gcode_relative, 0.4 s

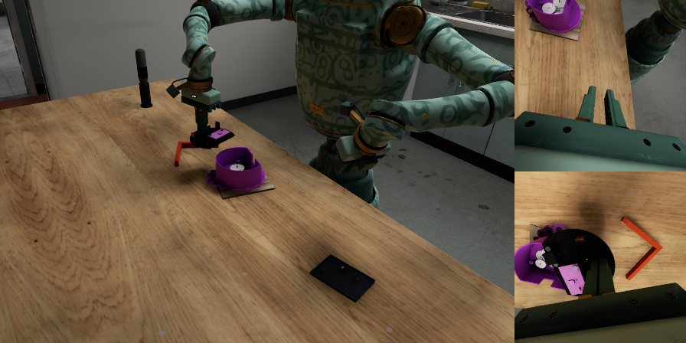R 531 -70 131, 0 -1 -100, 29 -96 1, 1. L 377 340 155, -14 -55 -82, -97 25 0, 16. Base. Camera 1037 912 649, -50 -70 -52, -82 57 2

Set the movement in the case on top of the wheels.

T1 G91 G1 X-1.5 Y56.6 Z-8.5 A0.3 B0.1 C37.4 S0.4
